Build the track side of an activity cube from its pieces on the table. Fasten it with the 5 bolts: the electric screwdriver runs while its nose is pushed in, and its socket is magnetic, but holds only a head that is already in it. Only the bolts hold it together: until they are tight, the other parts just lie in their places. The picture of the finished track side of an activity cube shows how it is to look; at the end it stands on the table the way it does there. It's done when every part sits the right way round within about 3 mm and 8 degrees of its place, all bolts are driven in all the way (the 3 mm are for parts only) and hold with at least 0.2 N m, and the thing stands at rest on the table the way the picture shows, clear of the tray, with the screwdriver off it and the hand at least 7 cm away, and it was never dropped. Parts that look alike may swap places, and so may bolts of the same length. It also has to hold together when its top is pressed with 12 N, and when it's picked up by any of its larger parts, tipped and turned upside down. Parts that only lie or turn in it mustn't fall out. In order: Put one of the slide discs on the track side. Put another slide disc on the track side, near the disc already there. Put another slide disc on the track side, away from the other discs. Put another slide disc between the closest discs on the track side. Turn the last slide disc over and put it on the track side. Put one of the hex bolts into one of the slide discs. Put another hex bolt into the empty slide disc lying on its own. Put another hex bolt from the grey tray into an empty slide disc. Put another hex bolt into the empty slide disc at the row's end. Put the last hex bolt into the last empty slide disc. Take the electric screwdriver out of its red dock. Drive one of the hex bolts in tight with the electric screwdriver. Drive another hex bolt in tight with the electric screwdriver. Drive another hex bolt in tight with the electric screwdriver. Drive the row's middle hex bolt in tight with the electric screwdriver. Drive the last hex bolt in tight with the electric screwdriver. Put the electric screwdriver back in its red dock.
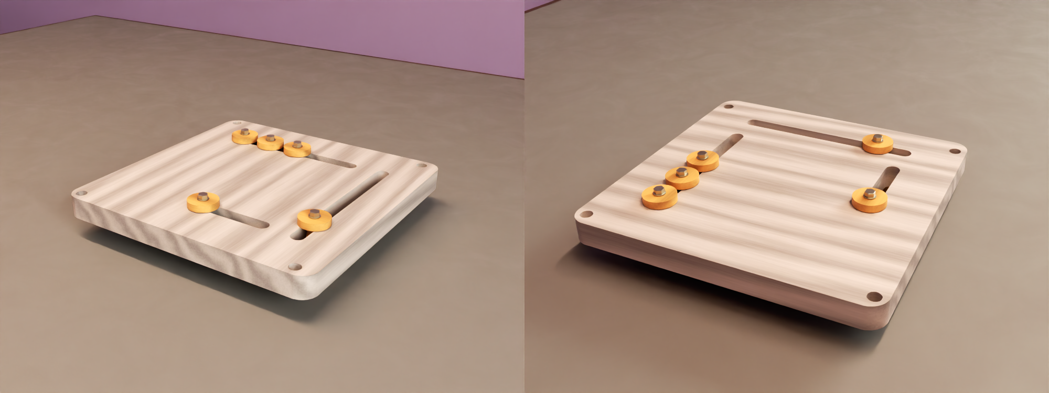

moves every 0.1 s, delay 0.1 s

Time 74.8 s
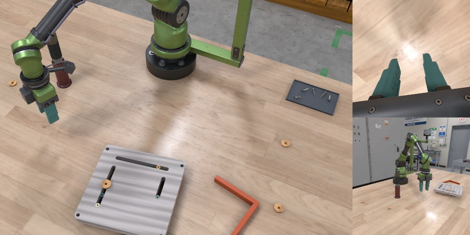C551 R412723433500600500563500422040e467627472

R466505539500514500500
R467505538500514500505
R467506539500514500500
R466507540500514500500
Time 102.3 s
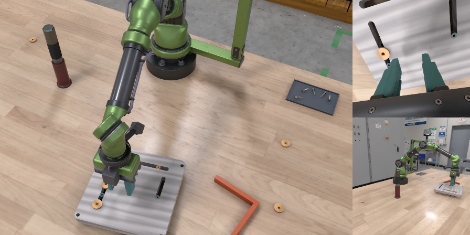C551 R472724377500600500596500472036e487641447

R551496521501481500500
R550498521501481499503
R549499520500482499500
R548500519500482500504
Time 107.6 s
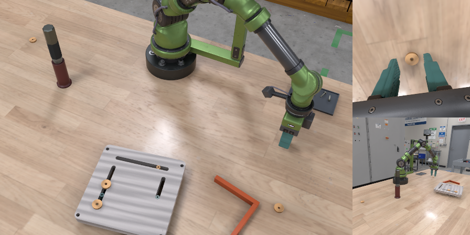C551 R580738424500600501543500590042e527637459

R501510499
R501510500
R501508500
R500504500
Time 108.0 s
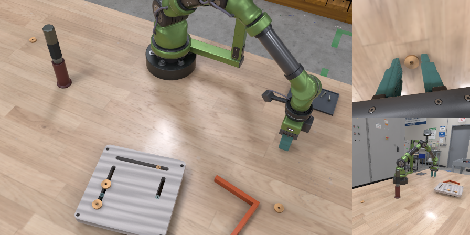C551 R580742423500600501543500590034e528639457

hold
hold
R500500500500500500487
hold
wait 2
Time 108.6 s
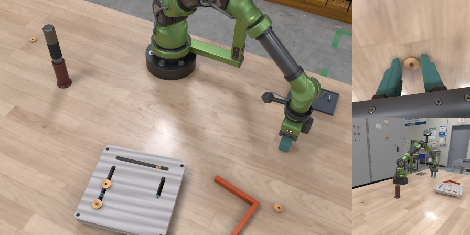C551 R580743423500600501543500590034e528639457

hold
hold
hold
R500500500500500500496
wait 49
R499498500
R498495499500501500500
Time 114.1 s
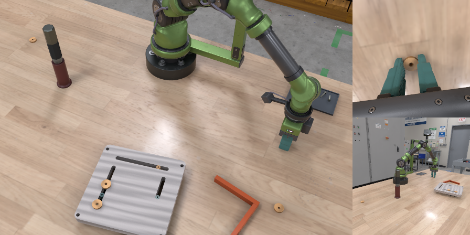C551 R580743423500600501543500590024e528639457

R493489498500503500500
R485484496500505500500
R475481493500508500500
R466479490500512500500
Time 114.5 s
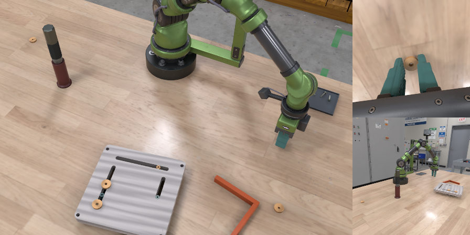C551 R576738422500600500548500588024e525636459

R458480488500515500500
R453484487500516500500
R451488486500516500500
R451490486500517501500
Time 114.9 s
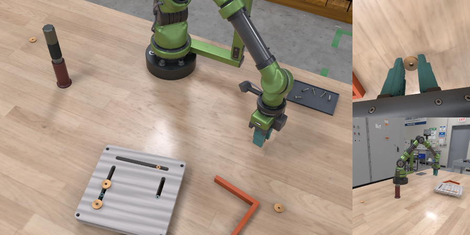C551 R557730417501600500566500575024e515629463

R451491486501517501500
R451492487501517500500
R452493486500517500500
R451494486500517501500
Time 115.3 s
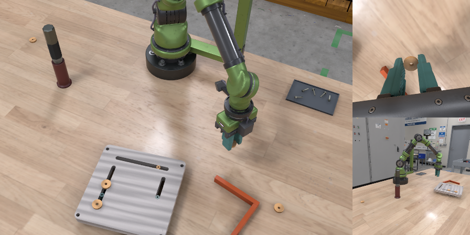C551 R536726411501600501583499556024e506625465

R451496487500518500500
R451496487500518500500
R451498487500517500500
R451500485500517501500
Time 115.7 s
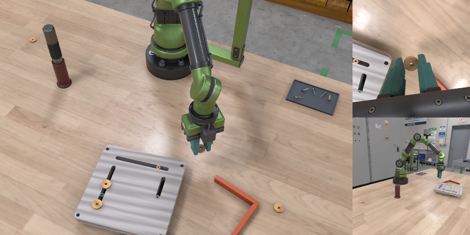C551 R515724405501600501595499532024e499623466

R453505485500516501500
R457510487500515500500
R465513490500513500500
R475514493499509500500
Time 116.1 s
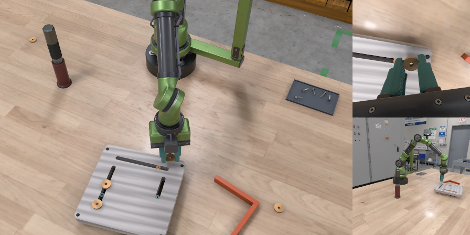C551 R496727399501600501600499509024e493626463

R484513495499505500500
R492511498500503500500
R498508499
R501505500
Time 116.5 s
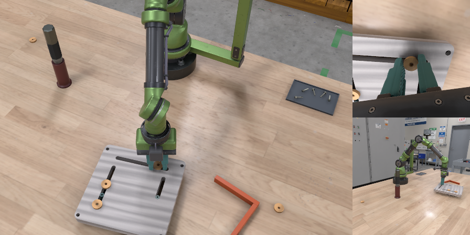C551 R490732397501600500600499501024e491629459

R501502500
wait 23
R500500500500500500515
R500500500500500500509
hold
